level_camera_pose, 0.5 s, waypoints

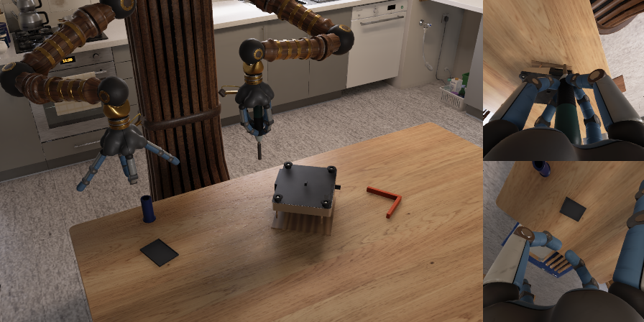R -365 773 1211, 0 100 1, 43 1 -90, 16, tips 0 -18 163, 146 0 157, 0 17 163, -144 0 160. L 23 772 1499, 3 100 0, -65 2 76, 22, tips 0 20 177, 13 -9 176, -13 -21 177, -25 13 176. Base. Camera 1832, -2 51 86, 100 4 0
R409693553500600501543501410016t500500500i500500500m500500500r500500500 L506693625503600500435502576022t500500500i500500500m500500500r500500500 B500500500

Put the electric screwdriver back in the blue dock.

R378693538500600500543500410016t500501500r497500497 L473692616502600500436501576006t501479487i471508478m510535477r531489481
